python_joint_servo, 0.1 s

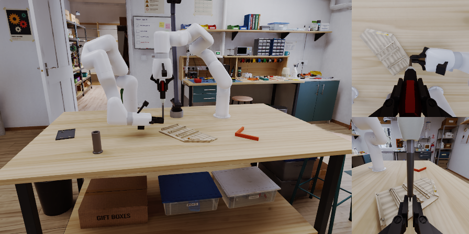R joints 124 -30 -139 148 66 70 -165, 365 -166 855, 0 99 -10, 100 0 0, 8. L joints -72 -36 108 83 34 85 36, 367 -144 1045, 0 1 -100, 0 -100 -1, 28. Camera 1562 -283 1245, -94 17 -30, 17 98 0
right.servo_j([2.163, -0.517, -2.434, 2.582, 1.148, 1.218, -2.873])
right.gripper.move(0.008)
left.servo_j([-1.259, -0.633, 1.877, 1.451, 0.591, 1.492, 0.631])
left.gripper.move(0.028)

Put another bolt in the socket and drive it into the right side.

right.servo_j([2.147, -0.516, -2.444, 2.577, 1.123, 1.230, -2.866])
right.gripper.move(0.009)
left.servo_j([-1.259, -0.633, 1.876, 1.448, 0.590, 1.494, 0.631])
left.gripper.move(0.000)
